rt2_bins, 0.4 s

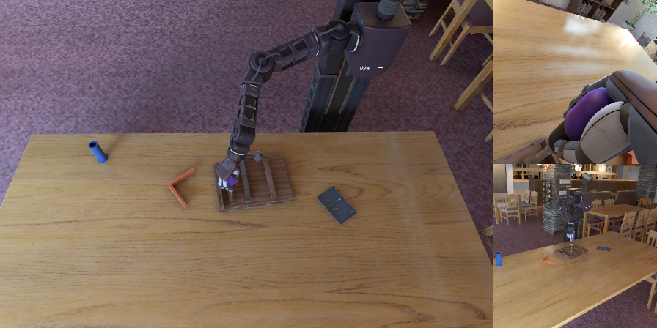R 526 -568 185, 12 10 -99, 64 -77 0, 23, tips 13 21 104, 19 55 105, 5 57 105, -9 36 47, -18 35 43. Base. Camera 1053 -551 1180, -52 4 -85, 4 100 2

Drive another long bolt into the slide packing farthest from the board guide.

0 128 128 129 128 128 128 232 128 130 128 127 126 127 128 126 127 128 128 128 128 128 128 128 128 128
